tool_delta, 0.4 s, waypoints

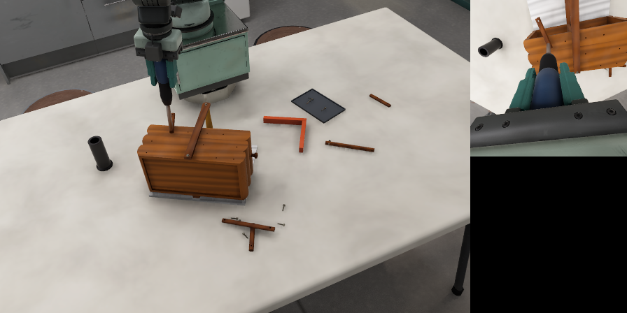R -215 604 877, -7 100 -1, 98 7 -18, 34. Camera 920, -5 70 71, 100 8 0

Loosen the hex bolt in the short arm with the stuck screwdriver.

R502501509499499500466
